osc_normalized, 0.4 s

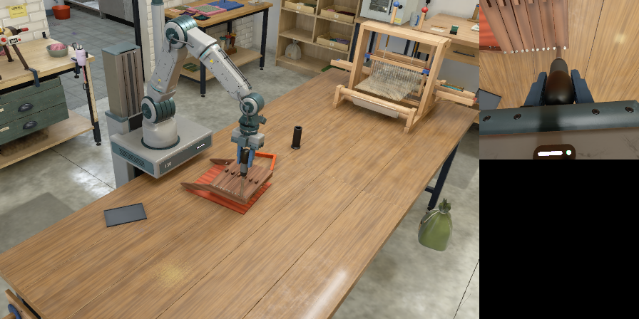R 514 -3 987, 3 -14 -99, 99 14 1, 34. Base. Camera 1274 -1060 1863, -50 67 -55, 78 62 4

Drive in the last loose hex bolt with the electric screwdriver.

[-0.016, 0.128, -0.018, -0.223, -0.027, -0.002, 0.56, 0.000, 0.000, 0.000]
